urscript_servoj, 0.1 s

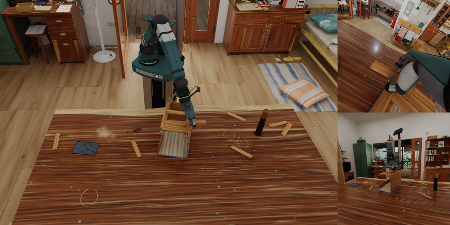R joints -49 34 100 6 28, 455 501 240, -14 27 -95, 89 46 0, 13, tips 17 26 107, 19 62 108, 6 45 63. Torso joints 666. Base. Camera 1430 801 1282, -66 -31 -69, -43 90 1
servoj([-0.8586, 0.5892, 1.7382, 0.1095, 0.4899])
rq_move(221)
set_thumb([0.017, 0.026, 0.107])
set_index([0.019, 0.062, 0.108])
set_middle([0.006, 0.045, 0.063])
set_torso([0.666])
set_base([0.000, 0.000, 0.0000])

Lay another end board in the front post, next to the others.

servoj([-0.8230, 0.5803, 1.7481, 0.1082, 0.4859])
rq_move(255)
set_thumb([0.017, 0.028, 0.105])
set_index([0.019, 0.056, 0.105])
set_base([-0.027, 0.001, -0.0585])
